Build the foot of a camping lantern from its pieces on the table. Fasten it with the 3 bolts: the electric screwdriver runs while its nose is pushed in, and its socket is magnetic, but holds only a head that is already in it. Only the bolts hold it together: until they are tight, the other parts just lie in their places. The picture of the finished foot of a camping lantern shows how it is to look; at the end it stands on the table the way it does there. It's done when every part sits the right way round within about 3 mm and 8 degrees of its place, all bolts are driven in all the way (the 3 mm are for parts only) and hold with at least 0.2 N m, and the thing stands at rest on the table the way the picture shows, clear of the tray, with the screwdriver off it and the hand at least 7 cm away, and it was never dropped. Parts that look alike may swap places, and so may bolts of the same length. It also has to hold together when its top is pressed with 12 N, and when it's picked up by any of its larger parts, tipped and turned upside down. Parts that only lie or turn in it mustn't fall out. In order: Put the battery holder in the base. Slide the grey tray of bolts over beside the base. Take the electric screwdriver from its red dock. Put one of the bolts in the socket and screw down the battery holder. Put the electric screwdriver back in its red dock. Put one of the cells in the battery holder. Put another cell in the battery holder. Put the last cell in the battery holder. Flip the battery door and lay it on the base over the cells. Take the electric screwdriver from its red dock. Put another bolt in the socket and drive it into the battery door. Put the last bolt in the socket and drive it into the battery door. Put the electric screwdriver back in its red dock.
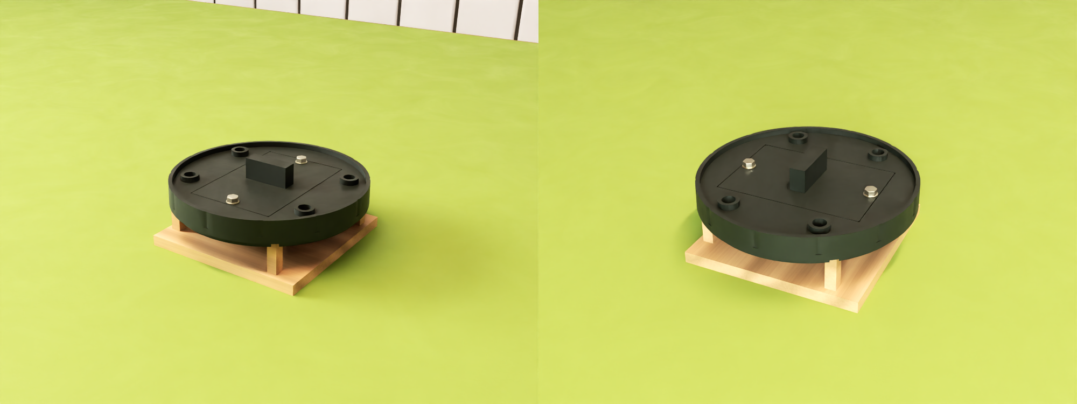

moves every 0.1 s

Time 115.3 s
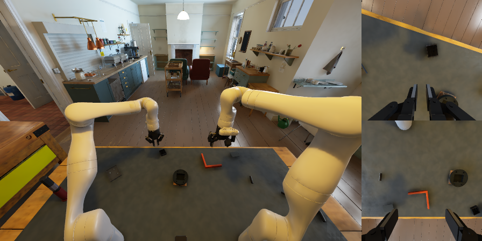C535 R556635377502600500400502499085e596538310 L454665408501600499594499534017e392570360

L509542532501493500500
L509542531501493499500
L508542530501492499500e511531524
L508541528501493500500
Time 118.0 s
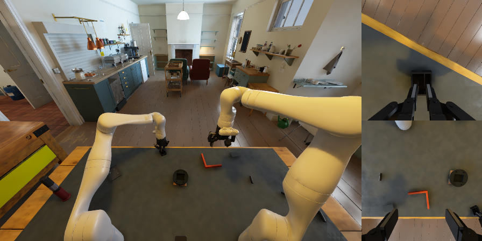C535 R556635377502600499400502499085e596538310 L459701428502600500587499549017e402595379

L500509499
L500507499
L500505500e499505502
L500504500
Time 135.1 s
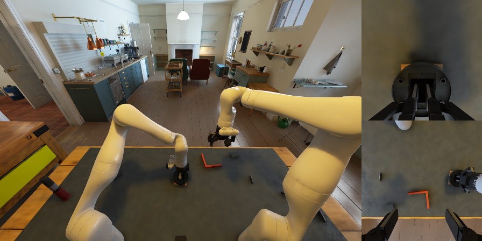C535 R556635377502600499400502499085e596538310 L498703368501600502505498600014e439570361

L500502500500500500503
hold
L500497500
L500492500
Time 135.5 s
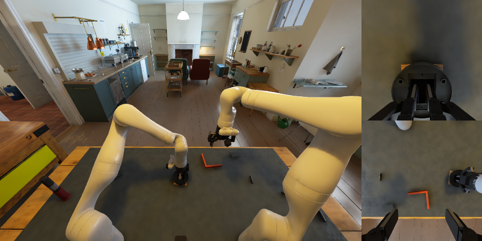C535 R556635377502600499400502499085e596538310 L498703368501600502505498600017e439570361

L500484501
L500478500500500500540
L491473502500501500540
L479471502499504500540
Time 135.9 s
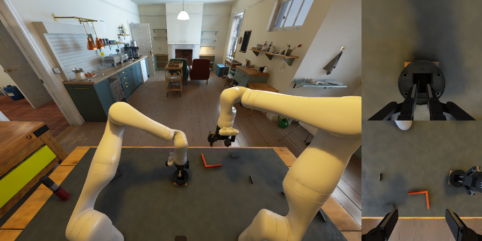C535 R556635377502600499400502499085e596538310 L497694368501600502506498600025e435566358

L463480504499506500540
L453492504500508500539
L444501505500509500500e455493496
L444502505499510500500
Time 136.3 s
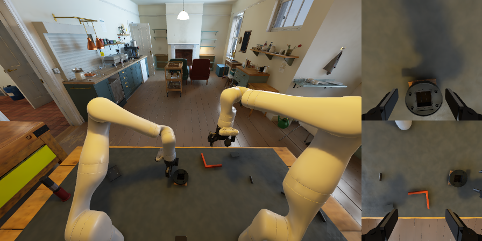C535 R556635377502600500400502499085e596538310 L479689370501600502517498599085e419560354

L444502506499510500500
L446502505500509500500
L444503505500509501500
L445503504499509501500
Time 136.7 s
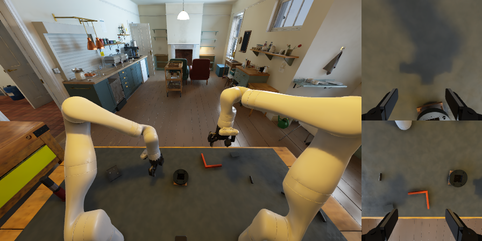C535 R556635377502600500400502499085e596538310 L455690372501600502531498595085e400558349

L445502505499509500500
L445502505500509500500e455503484
L445503505500509500500
L445504505500510501500
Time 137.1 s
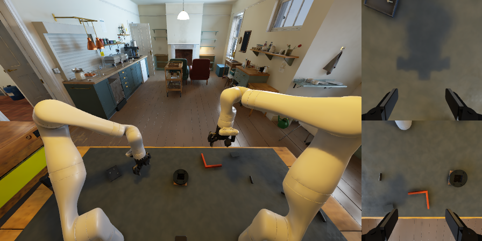C535 R556635377502600500400502499085e596538310 L435691374502600501542498591085e381559342

L445503505500509501500
L445503504499509500500
L446503505500509500500
L446503505500509501500
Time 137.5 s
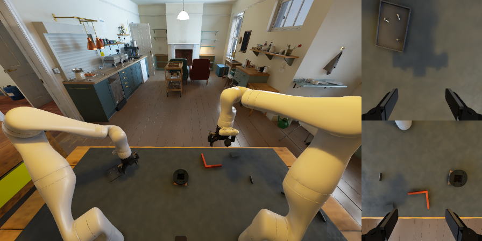C535 R556635377502600500400502499085e596538310 L412692376502600501555498584085e364562333

L446503505500509501500e465514479
L445503505500509500500
L447505505500509500500
L449506504500508501500
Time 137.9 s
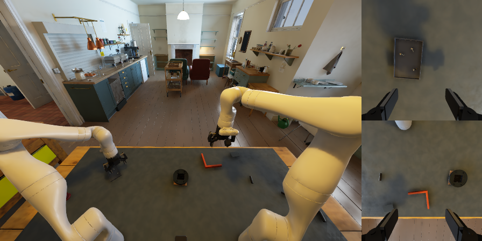C535 R556635377502600500400502499085e596538310 L386694379502600501567498574085e350568324

L461512503500507501500
L474519503500505501500
L488522502
L495517501
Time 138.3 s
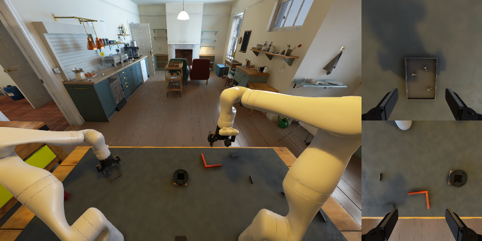C535 R556635377502600500400502499085e596538310 L373701380502600500572498569085e342575322

L499510501
hold
L501500500
hold
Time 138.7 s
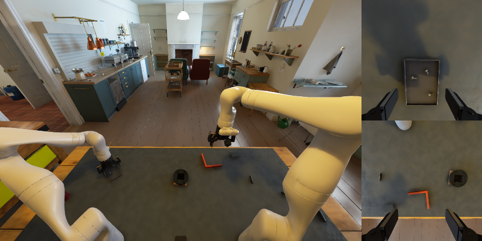C535 R556635377502600500400502499085e596538310 L373703380502600500572499569085e342576324

hold
hold
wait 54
L500501500
L500506500
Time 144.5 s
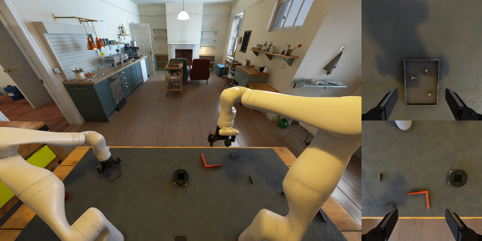C535 R556635377502600499400502499085e596538310 L373703380501600501572499569085e342576324

L500511500
L500513500
L499512500
L500510500
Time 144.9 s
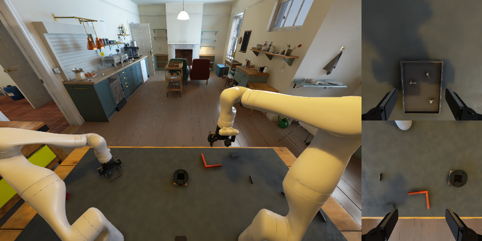C535 R556635377502600500400502499085e596538310 L373709380501600500572499569085e341579326

L500508500e497507504
L501506500
L500505500
hold
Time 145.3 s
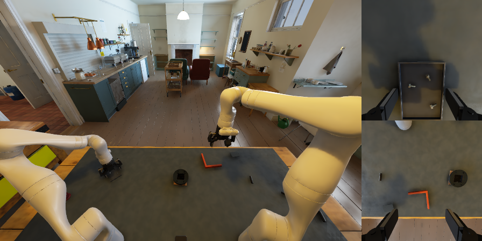C535 R556635377502600500400502499085e596538310 L373711380502600501572499569085e340581327

L500501500
L500500500500500500470
hold
hold
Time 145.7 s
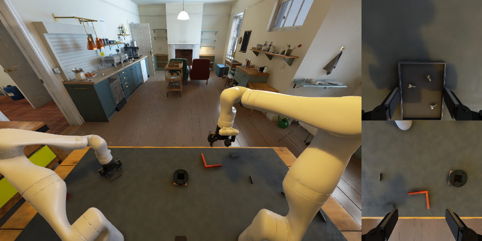C535 R556635377502600499400502499085e596538310 L373711380501600500572499569078e340581328

hold
hold
hold
hold
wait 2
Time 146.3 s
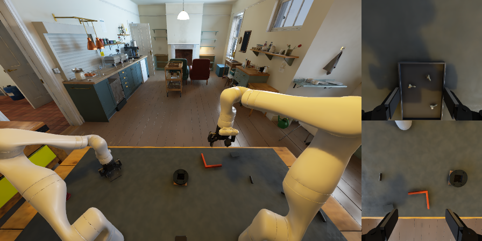C535 R556635377502600499400502499085e596538310 L373711380501600500573499569078e340581328

hold
hold
hold
L500500500500500500500
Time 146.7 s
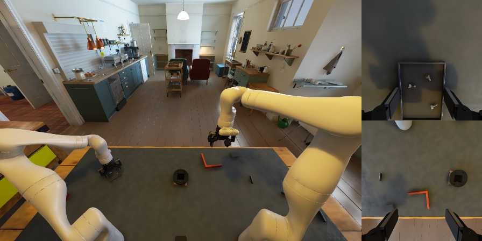C535 R556635377502600499400502499085e596538310 L373711380501600500573499569078e340581328

hold
hold
hold
hold
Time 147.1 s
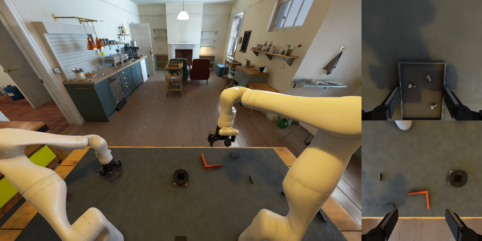C535 R556635377502600499400502499085e596538310 L373711380501600500573499569078e340581328

hold
hold
hold
hold
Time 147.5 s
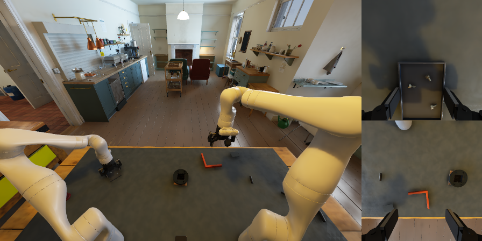C535 R556635377502600499400502499085e596538310 L373711380501600500573499569078e340581328

hold
R501495499 L502497500
R501487499500501500500 L504491498
R506482494500506500500 L514488495
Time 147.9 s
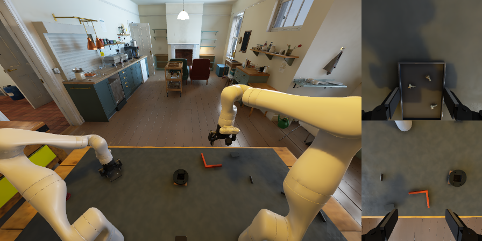C535 R556631377502600500400502500085e596538309 L375710379502600500572499569078e341581328

R516482485500514500500 L526489491
R526491476500523500500 L538492485
R532503470500528500500 L542493482
R534511468500530500500 L543494482e522487514
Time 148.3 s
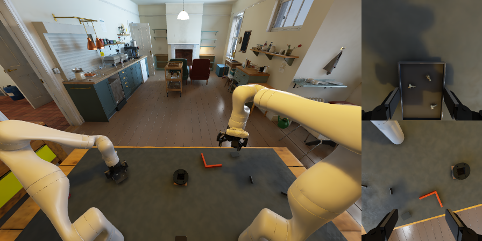C535 R568630366502600499406502534085e590535293 L390708373501600500572499569078e349574331

R532512468500529500500 L546496481
R528511473500525500500 L545497481
R524509478500520500500 L545497482
R518506483499515500500 L544498481
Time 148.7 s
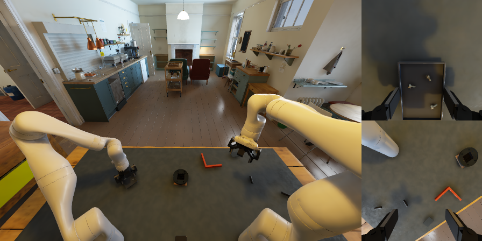C535 R580634355501600499423502564085e579534278 L409708365501600500572499569078e360569339

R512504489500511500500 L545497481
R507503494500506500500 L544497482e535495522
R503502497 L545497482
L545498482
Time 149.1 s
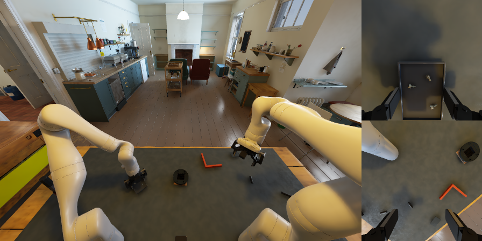C535 R582635352501600498428502570085e575535276 L428708357501600500572499569078e376567349

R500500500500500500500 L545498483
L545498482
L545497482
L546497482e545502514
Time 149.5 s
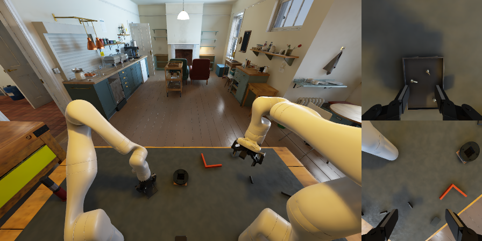C535 R582635353501600499428502570085e575535276 L445707351501600501572499569050e396565357

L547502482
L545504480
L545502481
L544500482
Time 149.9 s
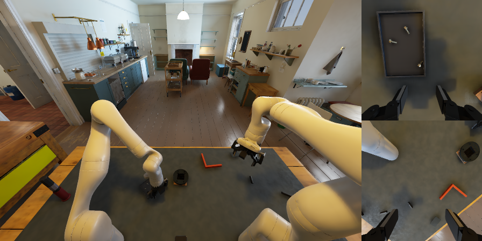C535 R582635353501600498428502570085e575535276 L467708342501600500572499569055e417567361

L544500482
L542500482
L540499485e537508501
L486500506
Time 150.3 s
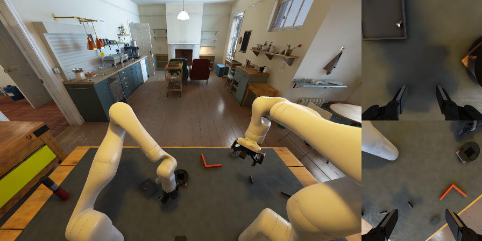C535 R582635353501600498428502570085e575535276 L482708336501600500572499569055e435570362

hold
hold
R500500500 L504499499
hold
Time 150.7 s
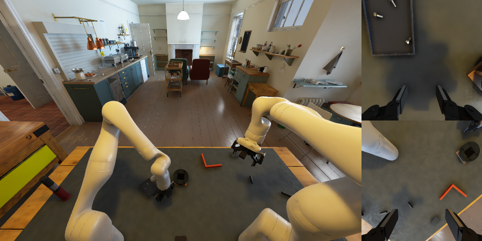C535 R582635353501600498428502570085e575535276 L475708339501600500573499569055e428569362

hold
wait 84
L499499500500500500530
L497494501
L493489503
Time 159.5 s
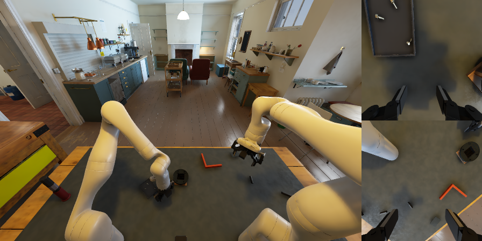C535 R582635353501600498428502570085e575535276 L474707339501600500573499569065e426568361

L486491507500499500500
L478496511
L474499512
L473500512500499500500
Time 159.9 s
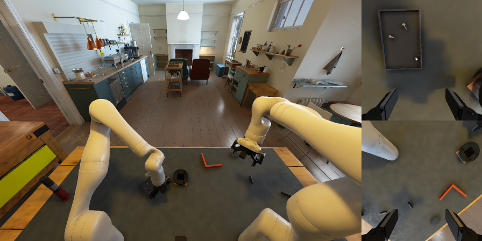C535 R582635352501600499428502570085e575535276 L466705343501600500572499569085e416565359

L473500512
L473500512
L474500512500499500500
L474500513
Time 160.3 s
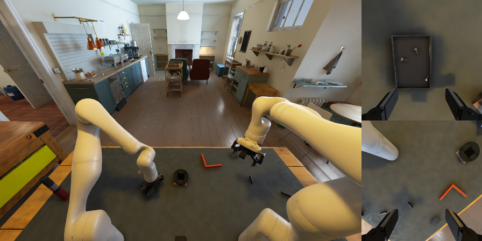C535 R582635353501600499428502570085e575535276 L455705348501600500571499570085e404564357

L475500512
L477500510500499500500
L482500508e481501496
L487499506
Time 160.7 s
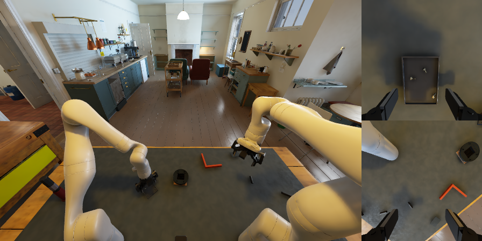C535 R582635353501600499428502570085e575535276 L446705352502600500570499571085e393564355

hold
L498500501
hold
hold
hold
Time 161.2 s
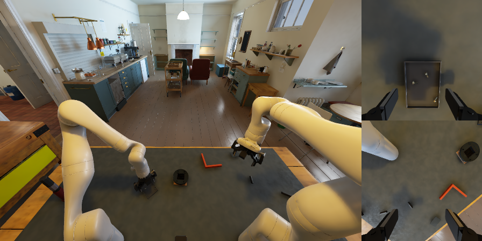C535 R582635353501600499428502570085e575535276 L443704353501600500570499571085e392564354

hold
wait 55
L501502500
L502508500
L503512499
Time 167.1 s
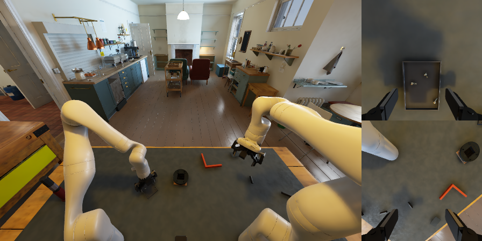C535 R582635353501600498428502570085e575535276 L444707353501600500570499571085e393565355

L502512499
L501510499501500501500
L500509500
L500507500
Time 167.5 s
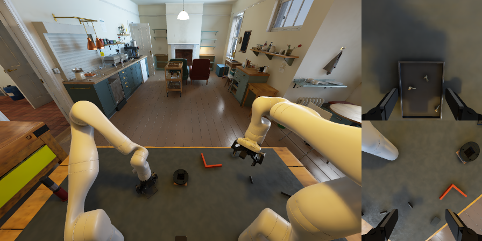C535 R582635353501600499428502570085e575535276 L445711353501600501570499571085e397568359

hold
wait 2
L500500500500500500470
L500500500
hold
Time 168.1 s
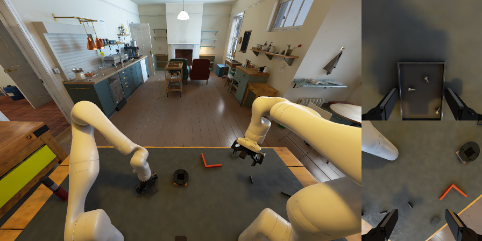C535 R582635353501600499428502570085e575535276 L444711353501600501570499571085e397568360

hold
hold
L500500501500500500500
hold
hold
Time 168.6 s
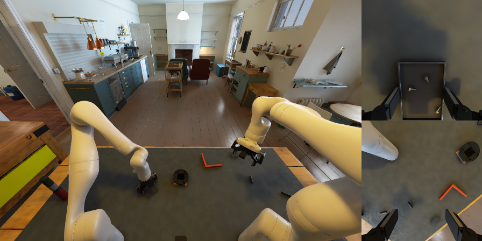C535 R582635353501600498428502570085e575535276 L444711353501600501570499571078e397568360

hold
hold
hold
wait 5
L501498500
